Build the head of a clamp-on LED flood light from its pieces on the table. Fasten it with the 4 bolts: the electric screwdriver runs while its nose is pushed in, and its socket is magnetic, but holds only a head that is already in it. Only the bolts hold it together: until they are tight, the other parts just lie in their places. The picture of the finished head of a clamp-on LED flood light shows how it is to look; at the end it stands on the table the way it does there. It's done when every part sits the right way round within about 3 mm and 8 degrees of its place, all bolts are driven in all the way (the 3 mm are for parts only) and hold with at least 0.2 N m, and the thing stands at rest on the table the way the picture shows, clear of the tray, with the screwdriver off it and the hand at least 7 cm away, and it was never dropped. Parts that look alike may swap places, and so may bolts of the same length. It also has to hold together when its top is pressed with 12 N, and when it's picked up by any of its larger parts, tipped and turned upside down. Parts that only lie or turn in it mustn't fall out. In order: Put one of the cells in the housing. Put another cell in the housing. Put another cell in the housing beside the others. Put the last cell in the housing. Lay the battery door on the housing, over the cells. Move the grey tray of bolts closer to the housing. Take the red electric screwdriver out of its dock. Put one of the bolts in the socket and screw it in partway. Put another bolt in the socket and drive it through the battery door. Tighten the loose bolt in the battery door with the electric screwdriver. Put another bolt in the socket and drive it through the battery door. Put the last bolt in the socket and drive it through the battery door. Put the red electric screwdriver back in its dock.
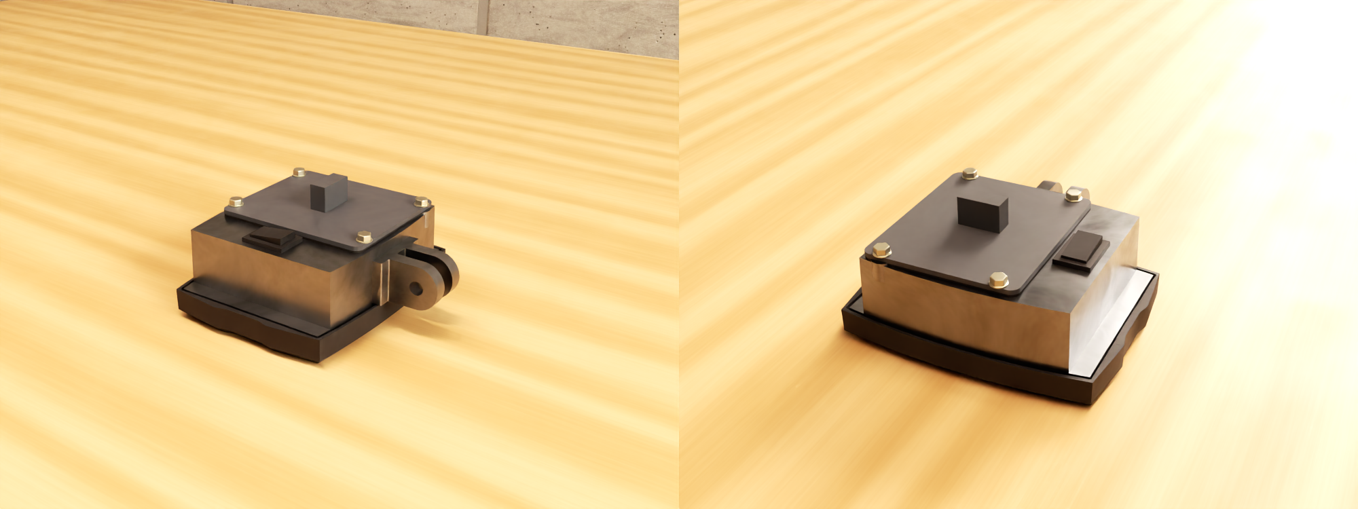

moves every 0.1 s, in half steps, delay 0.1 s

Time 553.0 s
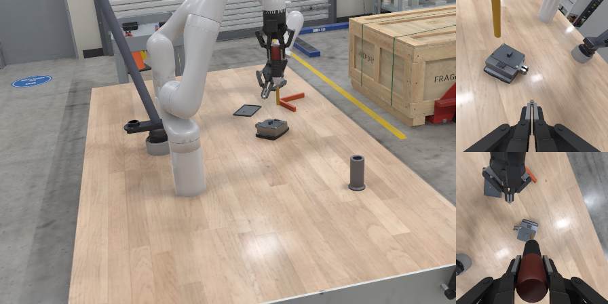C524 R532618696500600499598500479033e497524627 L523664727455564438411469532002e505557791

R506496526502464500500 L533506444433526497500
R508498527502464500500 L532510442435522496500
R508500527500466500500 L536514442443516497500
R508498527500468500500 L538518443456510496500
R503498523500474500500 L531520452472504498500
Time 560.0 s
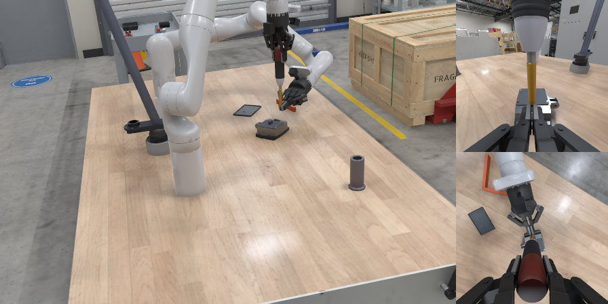C524 R536622705500600500564500423033e485528647 L536669706443525421419500558002e523601792

hold
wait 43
L500500500500500500514
L500500500500500500510
hold
hold
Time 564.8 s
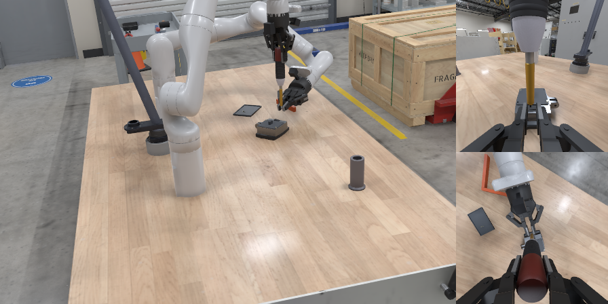C524 R536623705500600500564500423033e485528647 L536669706443525421419500559016e523601792

L500500500500500500540
L500504500500500500540
L498506500500500500540
L495516495507500495540e500484490
L491524488514500491540
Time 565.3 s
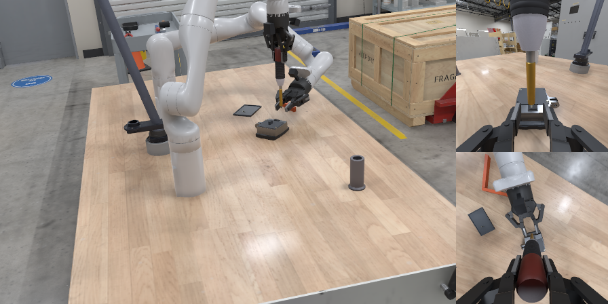C524 R536623705500600500564500423033e485528647 L536670706443525421419500559046e523602792

L483526476520498486529
L476532472525498481500
R498498500 L479530475522498484500
R495498497 L488528483512498491500
R484500488 L492524490505500495500
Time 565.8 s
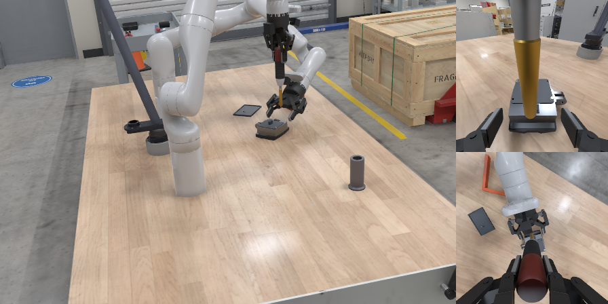C524 R536623705500600500564500423033e485528647 L531678700449545427418500558085e522589787

R473502482 L492516490502500498500
R465508476 L495510495
R459508472 L498506500500500500484
R458508470 L500500500500500500500
R457506472
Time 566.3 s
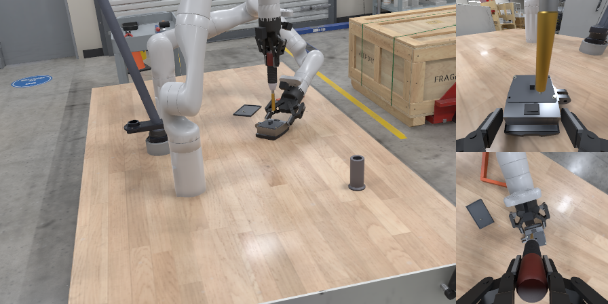C524 R527625699500600500564500423033e480524641 L530681699449547428418500558085e522589786

R457506472
R459508472 L500500500
R463508475
R468510480 L500502500
R480512487 L500504500
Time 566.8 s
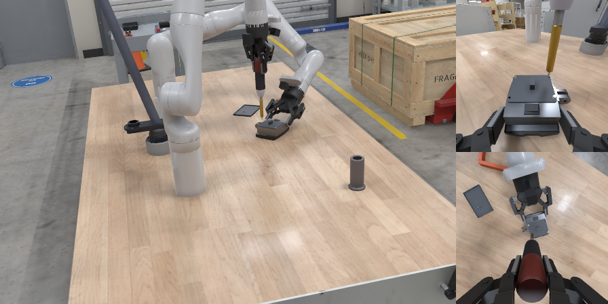C524 R516628692500600500564500423033e473519632 L530681699449547428418500558077e522589786

R491512496 L500506500
R496506499 L500508500
hold
R500498500
hold
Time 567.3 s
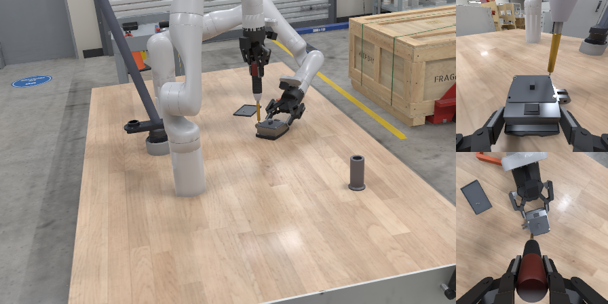C524 R515630691500600500564500423033e472519632 L530681699449546428418500558077e522589786

hold
hold
hold
hold
hold
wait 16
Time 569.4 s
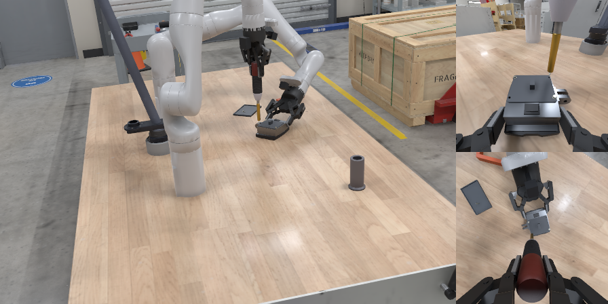C524 R515630691500600500564500423033e472519632 L530681699449546428418500558077e522589786

hold
hold
hold
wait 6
R498502500
R496506499
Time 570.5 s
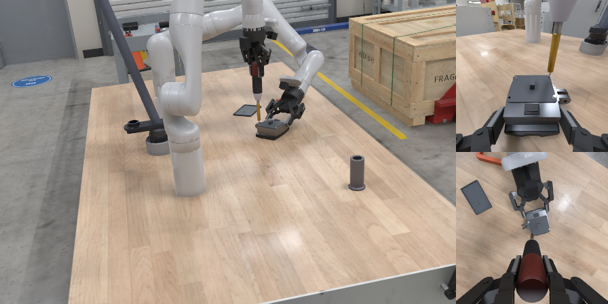C524 R515630691500600500564500423033e472519632 L530681699449546428418500558077e522589786

R496508499
R498508500
R500508500
R500506500
hold
hold
